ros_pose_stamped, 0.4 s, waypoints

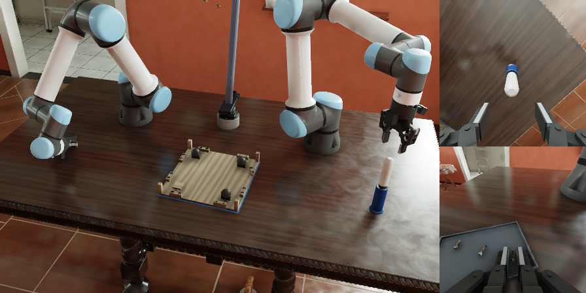R 364 -594 27, -83 -23 -50, -26 96 0, 12. L 429 635 284, 2 -2 -100, 75 66 0, 63. Camera 1724 401 1075, -80 -20 -56, -25 97 1
right_pose: {position: {x: 0.3636, y: -0.5943, z: 0.0267}, orientation: {x: 0.115, y: -0.858, z: 0.069, w: 0.496}}
right_gripper: {position: 0.0118}
left_pose: {position: {x: 0.4294, y: 0.6345, z: 0.2839}, orientation: {x: 0.413, y: 0.911, z: -0.003, w: 0.011}}
left_gripper: {position: 0.0626}

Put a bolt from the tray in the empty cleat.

right_pose: {position: {x: 0.3645, y: -0.5941, z: 0.0257}, orientation: {x: 0.115, y: -0.859, z: 0.069, w: 0.495}}
right_gripper: {position: 0.0000}
left_pose: {position: {x: 0.4292, y: 0.6345, z: 0.2841}, orientation: {x: 0.413, y: 0.911, z: -0.003, w: 0.011}}
